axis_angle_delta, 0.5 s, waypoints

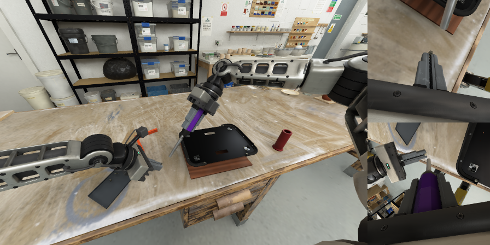R 440 -165 224, -17 62 -77, 20 -74 -64, 29. L 415 -39 99, 16 -61 -78, -97 -26 0, 2. Base. Head -20 35. Camera 123 -30 483, 77 -28 -57, -34 -94 0

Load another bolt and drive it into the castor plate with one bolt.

right position: -0.5 1.9 -1.4; rotation: 0.99 0.11 0.00 1.1; gripper: 0.0
left position: 0.0 0.0 0.1; gripper: 0.0
base: 0.0 0.0 0.0
head: 0.1 0.0
